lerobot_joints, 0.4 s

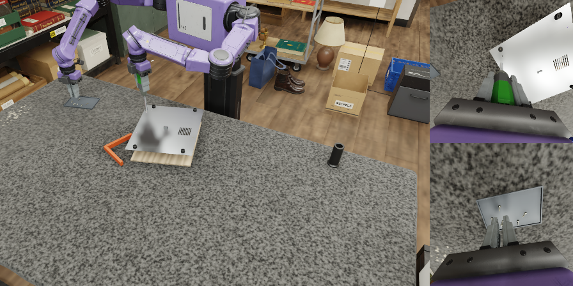R joints 102 52 42 76 -53 -63 5, 549 -417 48, 3 1 -100, -43 90 0, 12. L joints 76 17 104 94 -58 -126 109, 464 -6 203, -1 0 -100, 18 98 0, 33. Torso joints 764. Base. Camera 1252 941 919, -62 -45 -65, -60 80 1
{"right_j1.pos": 101.9, "right_j2.pos": 52.1, "right_j3.pos": 42.2, "right_j4.pos": 75.9, "right_j5.pos": -53.1, "right_j6.pos": -62.6, "right_j7.pos": 5.5, "right_grip.pos": 12, "left_j1.pos": 75.6, "left_j2.pos": 17.0, "left_j3.pos": 104.3, "left_j4.pos": 93.9, "left_j5.pos": -58.3, "left_j6.pos": -125.9, "left_j7.pos": 108.6, "left_grip.pos": 35, "t1.pos": 763.7, "forward.pos": 0.0, "left.pos": 0.0, "turn_left.pos": 0.0}

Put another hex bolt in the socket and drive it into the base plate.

{"right_j1.pos": 102.1, "right_j2.pos": 52.2, "right_j3.pos": 42.1, "right_j4.pos": 76.1, "right_j5.pos": -53.2, "right_j6.pos": -62.6, "right_j7.pos": 5.6, "right_grip.pos": 12, "left_j1.pos": 75.3, "left_j2.pos": 16.9, "left_j3.pos": 104.2, "left_j4.pos": 93.6, "left_j5.pos": -58.9, "left_j6.pos": -125.5, "left_j7.pos": 108.1, "left_grip.pos": 25, "t1.pos": 763.5, "forward.pos": -0.1, "left.pos": 0.0, "turn_left.pos": 0.0}
